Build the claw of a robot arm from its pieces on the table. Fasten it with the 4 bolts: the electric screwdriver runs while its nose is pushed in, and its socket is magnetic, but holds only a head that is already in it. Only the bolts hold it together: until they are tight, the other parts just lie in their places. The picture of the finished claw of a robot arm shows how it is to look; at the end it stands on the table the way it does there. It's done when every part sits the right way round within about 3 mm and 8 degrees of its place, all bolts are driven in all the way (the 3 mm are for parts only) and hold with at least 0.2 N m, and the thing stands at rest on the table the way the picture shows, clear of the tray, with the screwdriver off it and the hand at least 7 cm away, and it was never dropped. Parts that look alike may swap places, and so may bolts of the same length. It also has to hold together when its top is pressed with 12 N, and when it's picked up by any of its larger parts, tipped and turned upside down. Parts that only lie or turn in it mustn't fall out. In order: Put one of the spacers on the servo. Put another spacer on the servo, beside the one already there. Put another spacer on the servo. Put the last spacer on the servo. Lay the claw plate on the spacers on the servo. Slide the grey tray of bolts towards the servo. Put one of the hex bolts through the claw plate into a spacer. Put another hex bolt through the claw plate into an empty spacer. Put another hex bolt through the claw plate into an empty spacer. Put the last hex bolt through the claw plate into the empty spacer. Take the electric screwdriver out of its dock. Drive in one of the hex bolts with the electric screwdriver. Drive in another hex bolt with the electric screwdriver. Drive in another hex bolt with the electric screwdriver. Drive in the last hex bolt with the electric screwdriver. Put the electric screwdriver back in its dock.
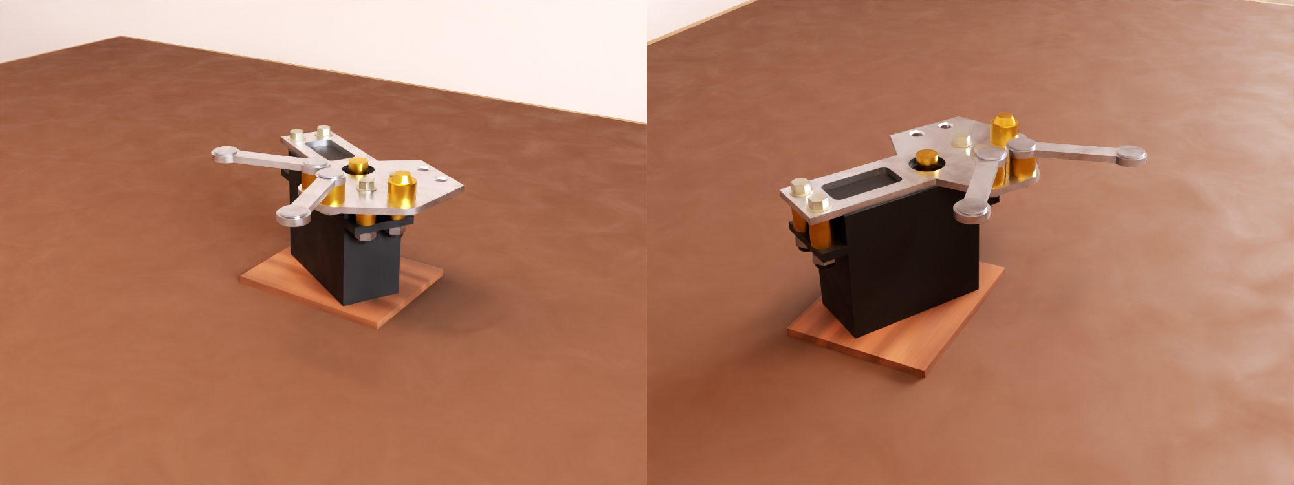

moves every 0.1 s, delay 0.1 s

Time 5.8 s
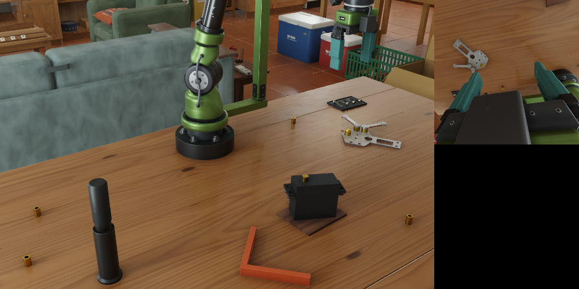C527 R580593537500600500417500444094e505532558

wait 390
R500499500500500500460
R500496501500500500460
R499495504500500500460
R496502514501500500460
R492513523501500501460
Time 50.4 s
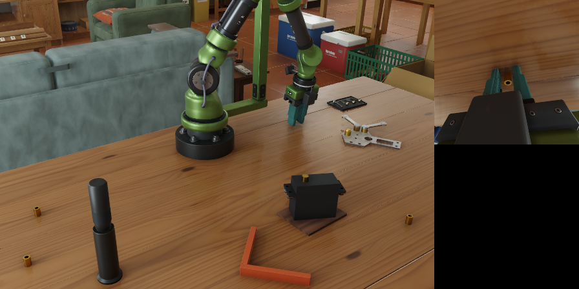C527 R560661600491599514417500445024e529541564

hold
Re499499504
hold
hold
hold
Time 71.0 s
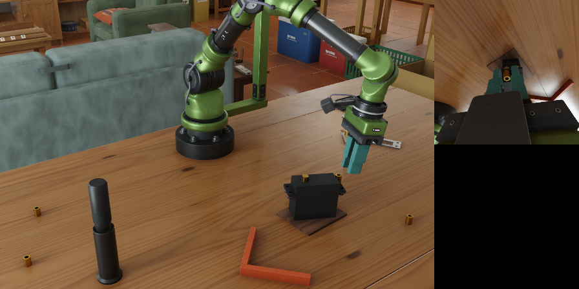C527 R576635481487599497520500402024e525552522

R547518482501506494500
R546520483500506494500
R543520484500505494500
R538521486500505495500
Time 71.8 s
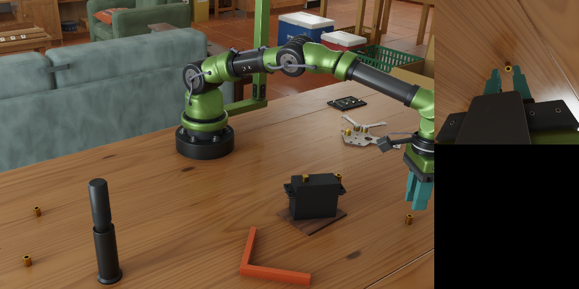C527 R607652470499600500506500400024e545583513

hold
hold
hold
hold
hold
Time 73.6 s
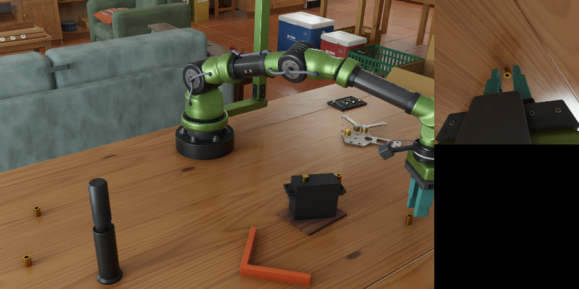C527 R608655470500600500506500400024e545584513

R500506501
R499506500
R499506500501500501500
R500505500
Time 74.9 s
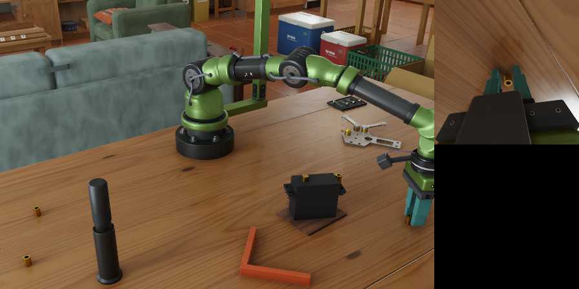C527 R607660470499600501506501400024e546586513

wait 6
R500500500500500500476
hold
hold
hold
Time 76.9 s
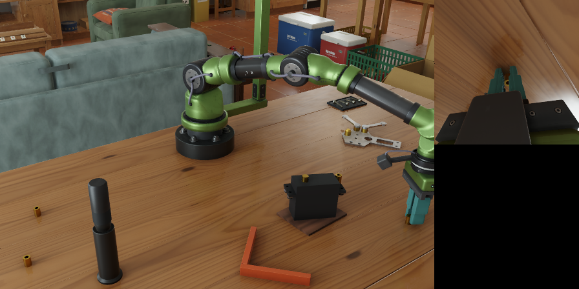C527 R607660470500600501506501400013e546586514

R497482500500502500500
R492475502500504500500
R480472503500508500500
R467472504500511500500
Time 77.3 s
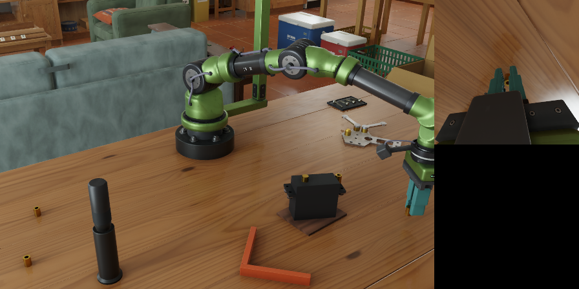C527 R605651471500600501502501400013e542575515

R459474505500513501500
R458476507500514501500
R457478506500514501500
R457480505500513501500
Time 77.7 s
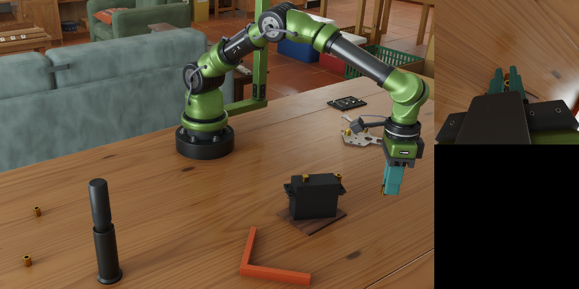C527 R587640473500600500482500402013e528556520

R462486505500511500500
R468493504501508500500
R480502502501504501500
R492507501
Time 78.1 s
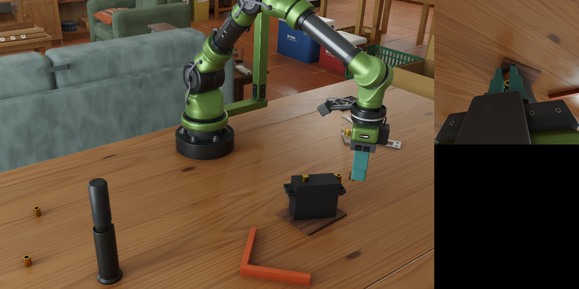C527 R572635475500600500467500405013e520548524

R498506501
hold
hold
hold
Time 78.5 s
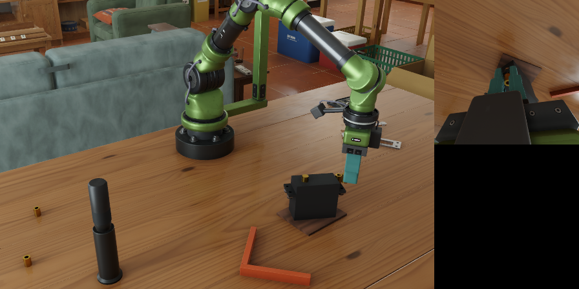C527 R571637475499600500467500405013e520548523

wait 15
R500501500
R500503500
R499505500
R499505500501500500500
R499505500
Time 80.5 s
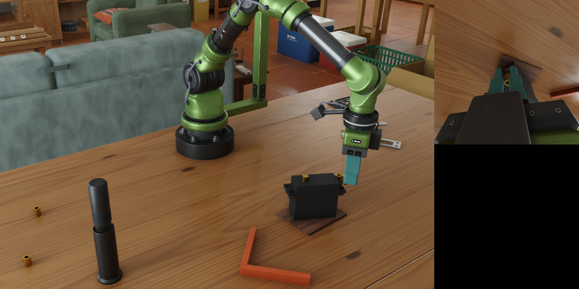C527 R571638475499600501467500405013e520548523

R499506501
R499506501
R499505500
R498503500501499500500
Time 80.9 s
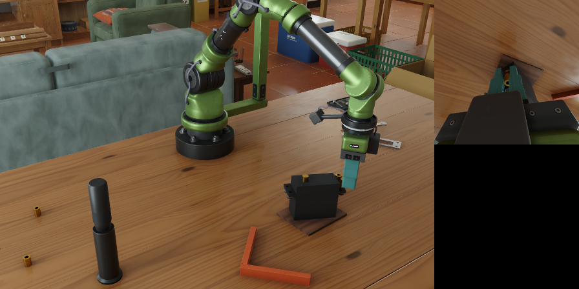C527 R570641475499600501468501405013e520549522

hold
R500500501
hold
hold
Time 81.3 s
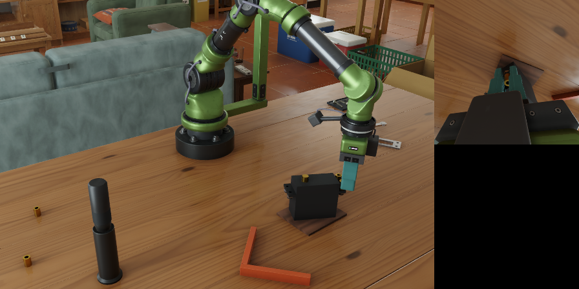C527 R570641475499600502468502405013e520549522

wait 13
R500500500500500500515
R500500500500500500505
hold
hold
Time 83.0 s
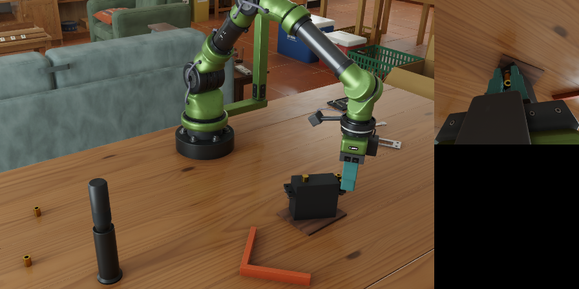C527 R570641475499600502468502405028e520549522

hold
hold
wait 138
R501500499
R503497499
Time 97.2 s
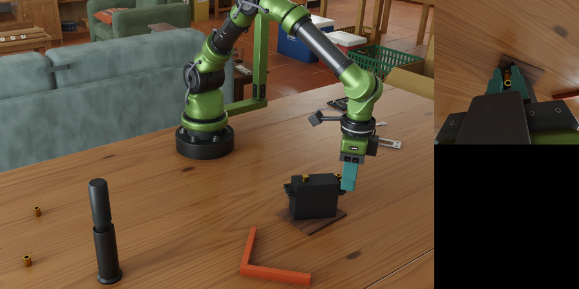C527 R570641475499600502468502405018e520549522

R504492499500501500500
R503482498
R495476498500502500506
R476480499500506500500
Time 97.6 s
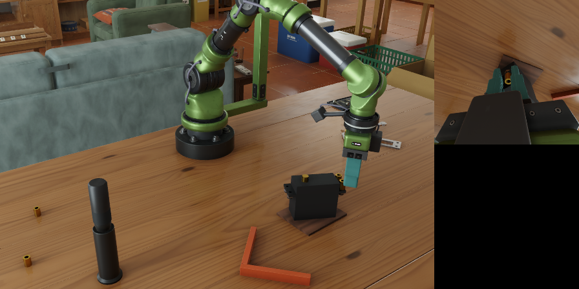C527 R570635475499600502467502406018e519548523

R457488500500509500500
R450493501500510500500
R449495500500510500500
R448496500500511500500
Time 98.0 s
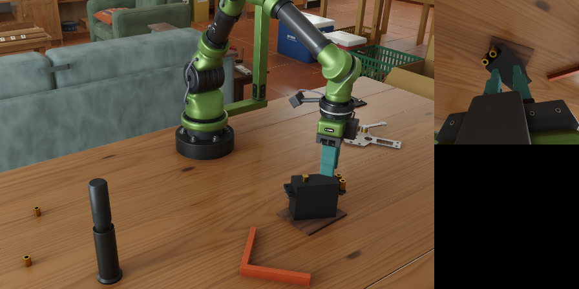C527 R553631474500600502455502411024e508540530

R448496501500512501500
R448497501500512501500
R447497500500512501500
R448497500500512500500
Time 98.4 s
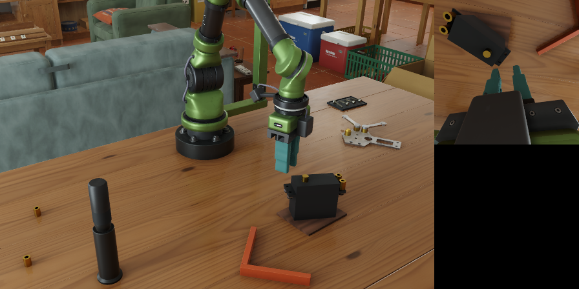C527 R529629474500600501439501420024e499535537

R448497500500513500500
R448499499500513501500
R449501499500513501500
R449502500500513500500
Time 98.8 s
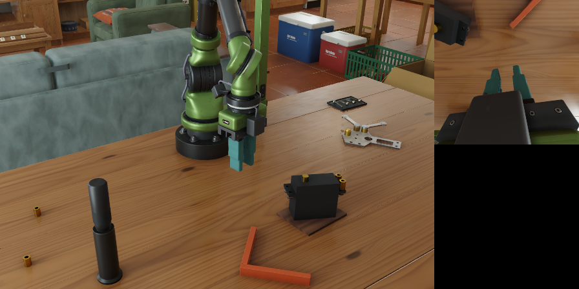C527 R506628474500600501425501434024e494534541

R448502501500513500500
R448503501500513501500
R448504500500514501500
R448506500500514501500
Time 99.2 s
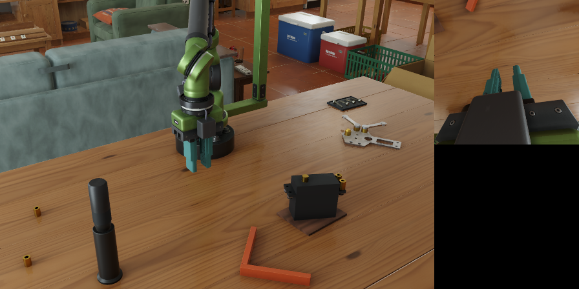C527 R483630474500600501413501450024e490534540

R448507500500513501500
R449507500500513500500
R448508500499513500500
R449510500499513501500
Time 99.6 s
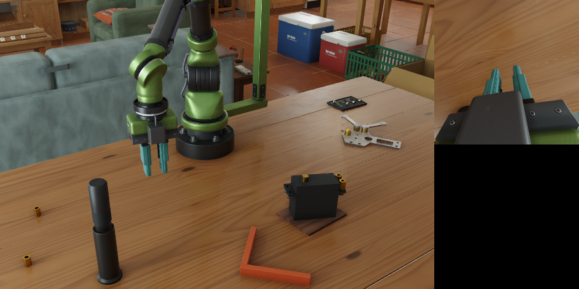C527 R460633474501600501405501469024e485536534

R449511499500513501500
R450512499500512500500
R450512500500512500500
R450512501499512501500
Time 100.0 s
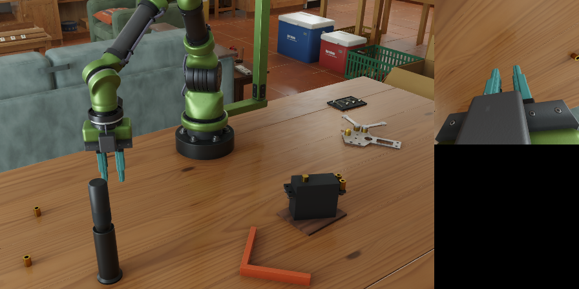C527 R438638474501600501401501488024e477541525

R451512501499512501500
R453512500500511500500e482520478
R455513501500510500500e486524473
R458514501499509501500e487526474
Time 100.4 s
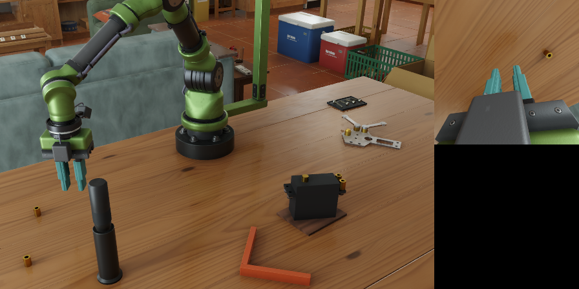C527 R416643474501600500400501506024e468550515

R460514501499508501500e485527478
R465515500500507501500e485527480
R472515500500506501500e487526483
R483514500e493519488
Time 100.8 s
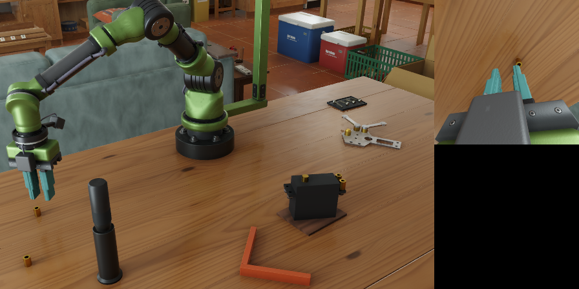C527 R400650474500600500402500518024e462562506

R493511500499501500500
hold
R500501500
hold
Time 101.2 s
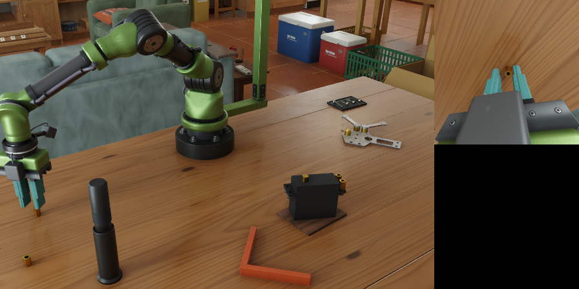C527 R397653474500600499402500520024e461565505

hold
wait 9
R500502500
R500504500
R500505500501500500500
